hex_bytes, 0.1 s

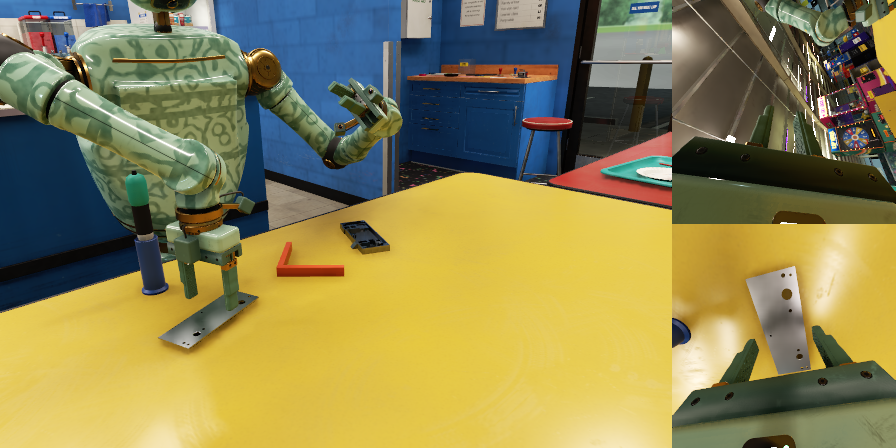R -213 365 667, -1 100 0, 88 1 -47, 76. L 6 80 946, -49 -33 -81, 51 64 -57, 29. Base. Camera 411, -1 35 94, 100 3 0

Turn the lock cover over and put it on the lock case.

7FF80680E8008008004FE800800800800800800BCF800800800
